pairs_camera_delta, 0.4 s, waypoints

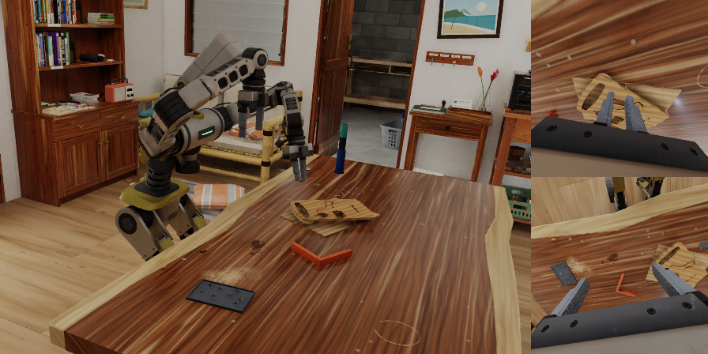R -44 -142 1459, -6 95 30, 38 -26 89, 110. L 130 0 1799, 12 99 7, 81 -14 57, 20. Base. Camera 669, 6 -95 -31

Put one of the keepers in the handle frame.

L: position x=+18 y=+12 z=-18 rotation rx=+5.9 ry=-17.8 rz=-0.6 grip=-20 | base forward=+0 left=+0 turn_left=+0.0
